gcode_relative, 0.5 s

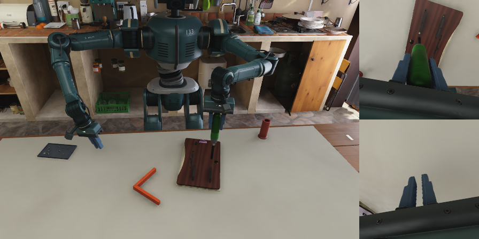R 388 -374 825, -2 29 -96, -47 -85 -24, 12. L 512 124 997, 0 0 -100, -21 -98 0, 33. Base. Camera 1277 -111 1543, -83 10 -55, 10 99 2

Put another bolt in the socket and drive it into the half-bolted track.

T1 G91 G1 X-14.5 Y-114.8 Z-0.3 A-8.6 B5.0 C-29.6 S11.6
T2 G91 G1 X0.0 Y0.0 Z0.0 A0.0 B0.0 C0.0 S0.1
